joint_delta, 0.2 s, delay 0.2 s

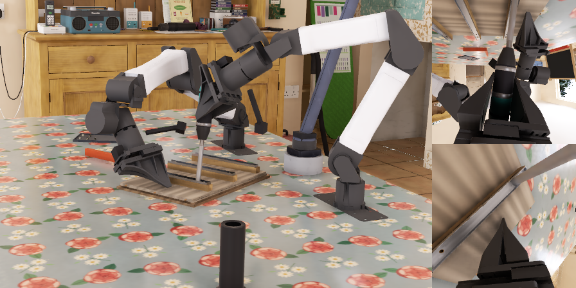R joints 34 62 42 66 53 28, 406 81 27, -23 57 -79, -10 79 60, 0. L joints 35 -26 128 23 76 -24, 320 89 178, 51 -66 -55, 85 48 21, 35. Camera 938 1542 473, -40 -89 -22, -92 40 2

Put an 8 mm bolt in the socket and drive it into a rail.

R500501498502500500500 L505497503500487487489
